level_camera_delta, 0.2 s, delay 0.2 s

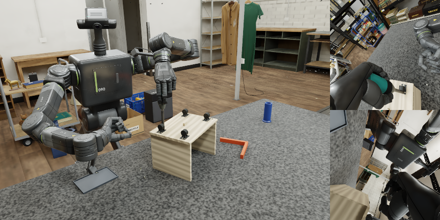R -152 417 892, 86 15 49, -48 -8 87, 2, tips 18 35 107, 18 60 108, 6 44 74, -10 40 66, -21 39 59. L -25 304 912, 2 100 1, -9 -1 100, 28, tips 16 -21 124, 24 -63 125, 6 -63 125, -10 -41 58, -22 -41 51. Base. Camera 600, -2 35 94, 100 4 0

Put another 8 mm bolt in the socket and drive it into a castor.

R500500500500500500501t500500500i500500500m500500501r500500499l501500500 L499494501501500500485t500476494i498512496m499512495r500499499l500500500 B500500500
